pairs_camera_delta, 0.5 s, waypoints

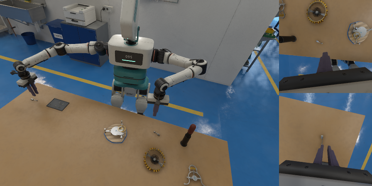R -852 4 1203, -6 73 68, 26 -65 71, 18. L 103 141 999, -8 73 68, -99 -10 0, 0. Base. Camera 954, 7 -73 -68

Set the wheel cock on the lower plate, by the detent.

R: position x=+1 y=+40 z=+9 rotation rx=-0.2 ry=-1.4 rz=-0.7 grip=+10 | L: position x=+0 y=+0 z=+0 rotation rx=+0.2 ry=-0.5 rz=-0.7 | base forward=+0 left=+0 turn_left=+0.0
